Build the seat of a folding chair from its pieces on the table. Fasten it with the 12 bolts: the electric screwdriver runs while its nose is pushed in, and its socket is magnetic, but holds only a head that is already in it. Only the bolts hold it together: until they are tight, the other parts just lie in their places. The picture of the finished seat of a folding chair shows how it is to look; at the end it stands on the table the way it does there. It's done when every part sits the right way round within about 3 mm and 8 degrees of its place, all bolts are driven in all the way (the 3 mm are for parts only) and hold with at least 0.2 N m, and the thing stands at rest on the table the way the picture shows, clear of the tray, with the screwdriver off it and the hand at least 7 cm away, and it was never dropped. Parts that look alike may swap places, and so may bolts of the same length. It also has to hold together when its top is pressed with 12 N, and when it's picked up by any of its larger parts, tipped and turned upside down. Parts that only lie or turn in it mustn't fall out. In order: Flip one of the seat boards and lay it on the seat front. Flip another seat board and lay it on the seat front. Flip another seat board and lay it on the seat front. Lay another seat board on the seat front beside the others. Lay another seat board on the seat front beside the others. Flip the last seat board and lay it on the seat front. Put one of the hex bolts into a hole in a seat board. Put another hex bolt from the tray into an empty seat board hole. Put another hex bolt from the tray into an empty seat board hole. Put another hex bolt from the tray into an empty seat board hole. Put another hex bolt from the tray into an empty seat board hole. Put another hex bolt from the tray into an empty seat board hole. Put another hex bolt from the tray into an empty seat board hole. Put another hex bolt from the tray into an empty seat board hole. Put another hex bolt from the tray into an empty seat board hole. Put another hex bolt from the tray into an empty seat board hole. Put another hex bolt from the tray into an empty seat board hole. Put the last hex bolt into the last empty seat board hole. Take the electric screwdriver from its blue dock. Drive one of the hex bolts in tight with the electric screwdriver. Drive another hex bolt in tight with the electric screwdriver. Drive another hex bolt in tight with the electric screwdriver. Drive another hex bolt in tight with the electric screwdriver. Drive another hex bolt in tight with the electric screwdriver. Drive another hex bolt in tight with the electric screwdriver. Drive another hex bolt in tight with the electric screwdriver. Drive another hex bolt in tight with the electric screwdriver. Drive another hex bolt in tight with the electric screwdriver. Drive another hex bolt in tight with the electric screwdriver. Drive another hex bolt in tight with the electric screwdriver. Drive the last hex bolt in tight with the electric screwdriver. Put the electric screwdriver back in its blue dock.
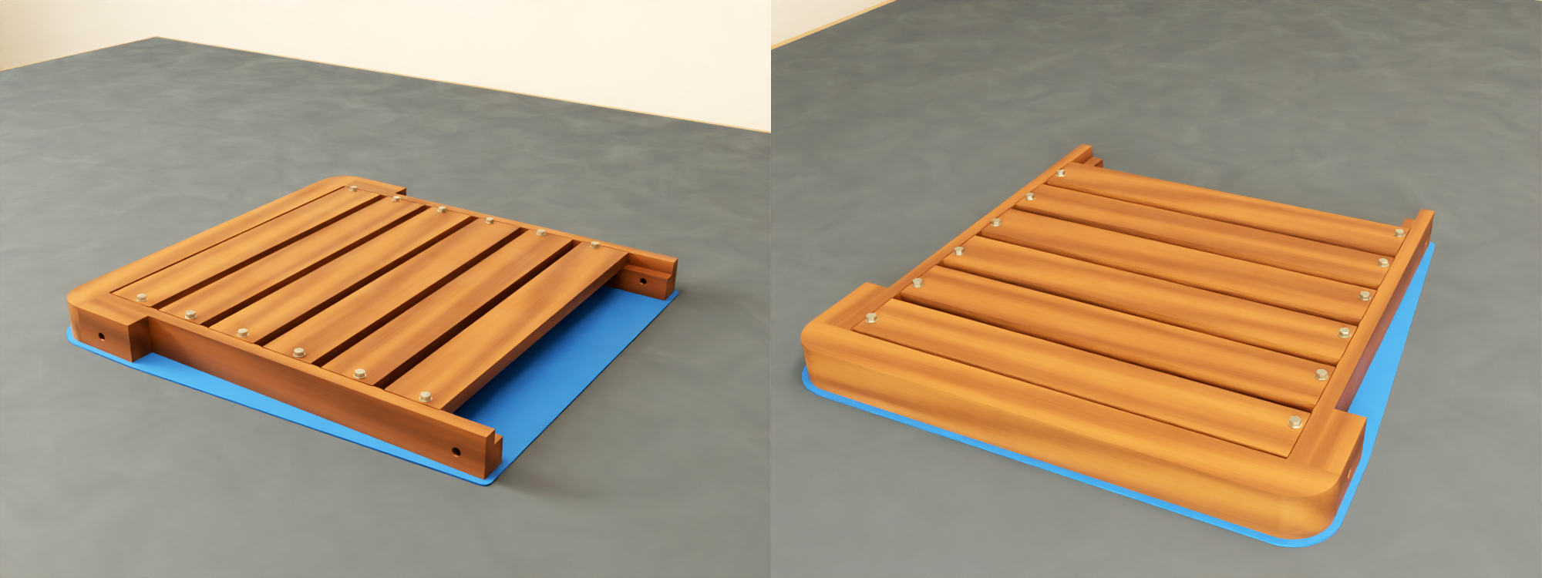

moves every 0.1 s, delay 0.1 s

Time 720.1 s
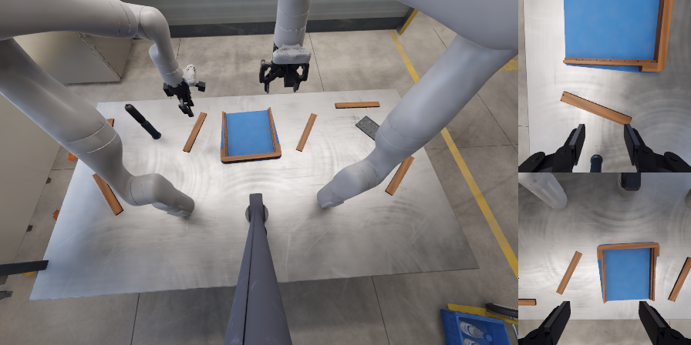C568 R520614371500600501400500494085e575527315 L425656386500600499524499403053e407532324

L491526504501473500500
L490527504500472500500
L490526505500472500500
L490527504500473501500
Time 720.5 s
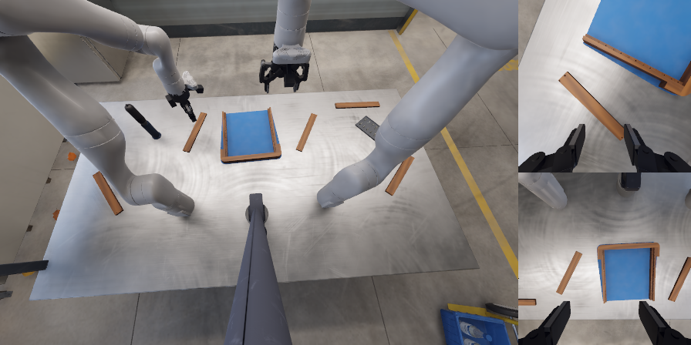C568 R520614371500600501400500494085e575527315 L421668388501600499561499421053e408535332

L489527504501473501500
L489527504501473500500
L489526504501473500500
L491525504500474500500
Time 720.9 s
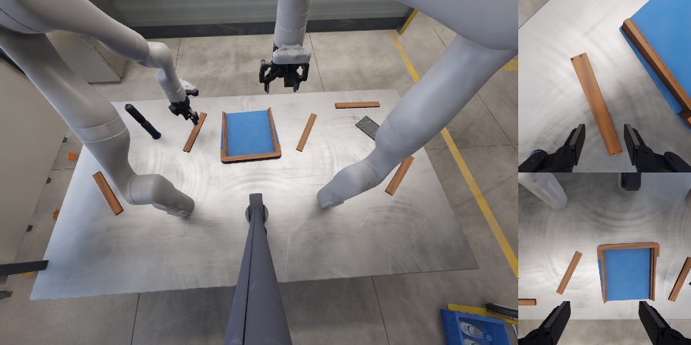C568 R520614371500600501400500494085e575527315 L416680389500600499588499452053e410539340

L492520504500479500500
L495514502500485500500
L498507501501492501500
L499502500
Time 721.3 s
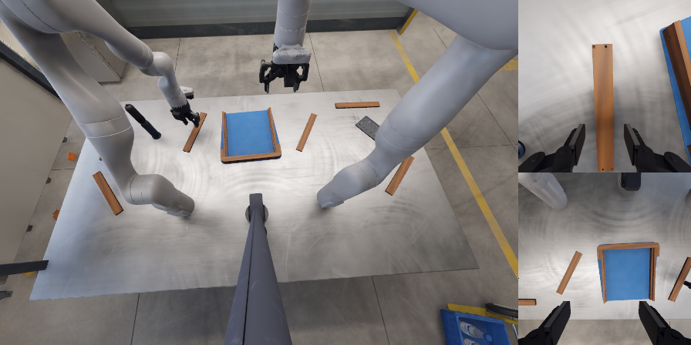C568 R520614371500600501400500494085e575527315 L414686390501600499596499474053e410542345

hold
L500499500500500500500
hold
hold
hold
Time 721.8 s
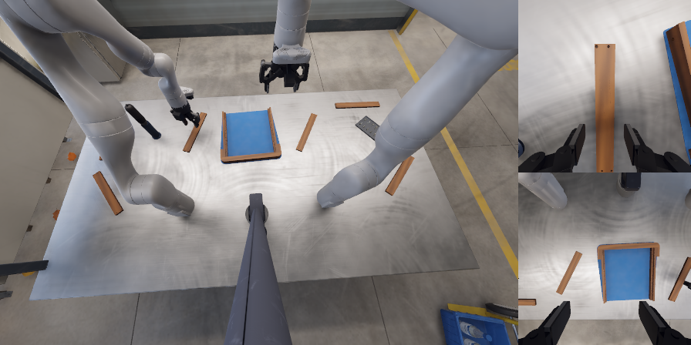C568 R520614371500600501400500494085e575527315 L414686390500600499597500474053e411542345

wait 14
L500501500
L500505499
L500510499
L499518499
L499523500
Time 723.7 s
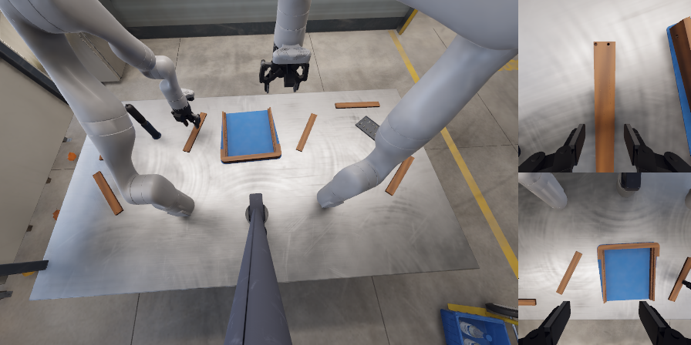C568 R520614371500600501400500494085e575527315 L414690390500600499597500474053e411544348

L500522499
L501516501
L501511500
L500506499
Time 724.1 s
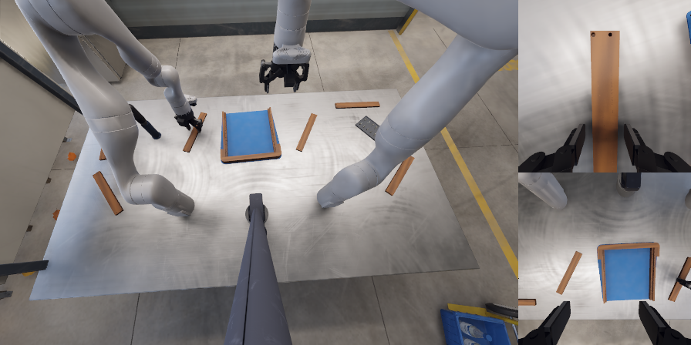C568 R520614371500600501400500494085e575527315 L414698390500600499597500474053e411549354

L500502500
hold
hold
L500500500500500500471
hold
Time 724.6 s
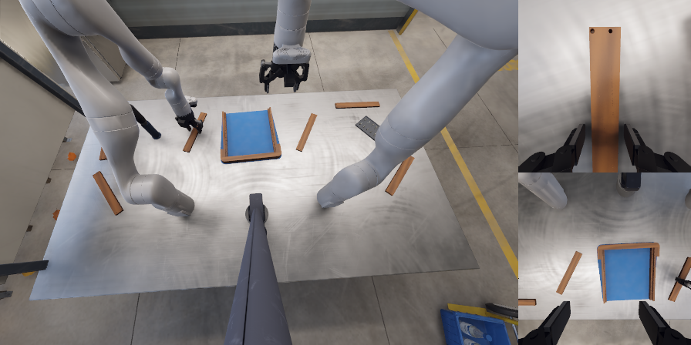C568 R520614371500600501400500494085e575527315 L414699390500600499597500474053e411549355

hold
hold
hold
hold
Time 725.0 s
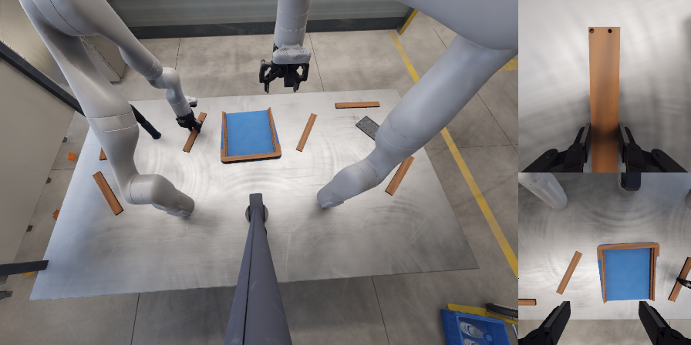C568 R520614371500600501400500494085e575527315 L414699390500600499597500474035e411549355

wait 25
R502500503499502502500 L501496500
R504499507499505504471 L501491500
R509499515497509509500 L502481501500498499500
R513499522495514514500 L504473500500496497500
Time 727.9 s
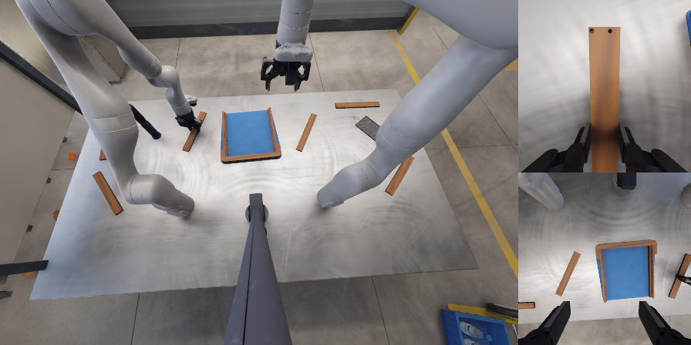C568 R520613373496600499400496499085e575527315 L414696390500600499597500475035e411548353

R518500529494518518500 L511468499499492493500
R519499531494519520500 L521469497497486487500
R521498533493520520500 L528471498497481483500
R521498533493520520500 L530472497497479482500
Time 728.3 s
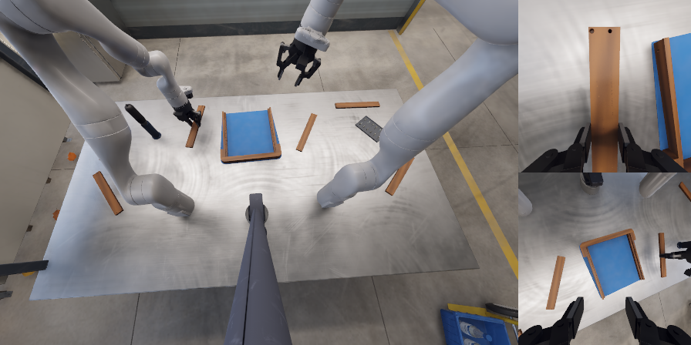C568 R528613385470595496408472526056e579527315 L420683389513599498599487490035e407542344

R520499534492519520500 L531472497496478481500
R520499534490518520500 L532471497495478480500
R518499532488517520500 L532472497492479479500
R515499529487516520500 L532472498490480479500
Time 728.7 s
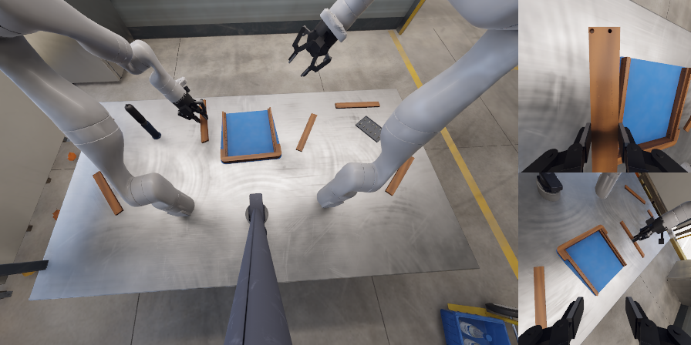C568 R537612401440580496433453557056e585530328 L436669388542591501587459527035e399538335

R505499519485515519500 L532472498489481480500
R493499506484514519500 L532472498489481480500
R479498492483513520500 L531473498488482480500
R473498484482512519500 L530474498487483480500
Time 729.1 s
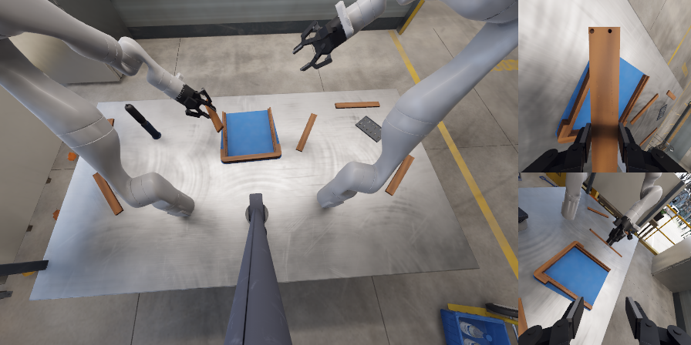C568 R535612404420559494460454579056e591534337 L449657387565576502562445556035e395538333

R468498478481509519500 L530474497485485480500
R467498476481507519500 L530473498484486480500
R468498477480506519500 L531472498483487479500
R467498478479505519500 L531472497482487479500
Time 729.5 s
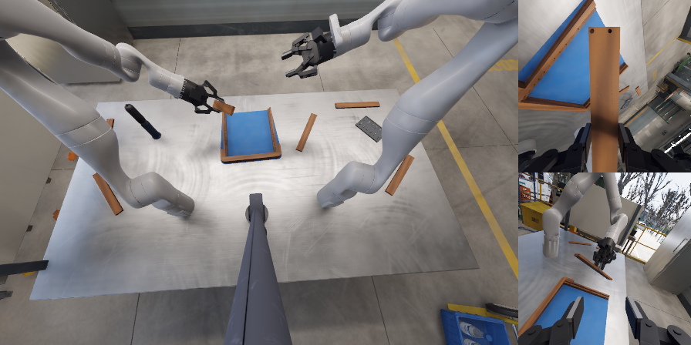C568 R521611395406533491481471594056e593535341 L462645386583555503533447579035e391540335

R469500479479505519500 L531472497482488480500
R468499479480505518500 L530471498481490480500
R474498483484504515500 L530471497480492479500
R482499487489503511500 L531471497480494479500
